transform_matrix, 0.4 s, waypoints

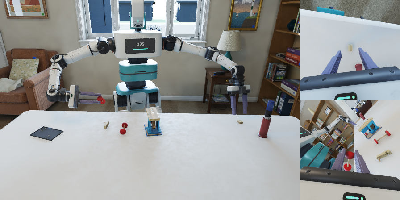R 337 -301 150, 5 99 -16, 57 -16 -81, 34. L 560 531 63, 34 -1 -94, 1 100 0, 64. Base. Camera 1511 -280 642, -89 22 -40, 24 97 0
right matrix: 0.823 0.566 0.047 0.337 0.054 -0.161 0.986 -0.301 0.565 -0.809 -0.163 0.150; gripper: 0.034
left matrix: -0.940 0.007 0.340 0.560 0.006 1.000 -0.006 0.531 -0.340 -0.004 -0.940 0.063; gripper: 0.064
base: 0.000 0.000 0.000

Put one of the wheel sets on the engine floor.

right matrix: 0.985 -0.074 -0.154 0.365 0.135 -0.219 0.966 -0.233 -0.105 -0.973 -0.206 0.158; gripper: 0.000
left matrix: -0.940 0.008 0.340 0.560 0.006 1.000 -0.007 0.531 -0.340 -0.005 -0.940 0.062
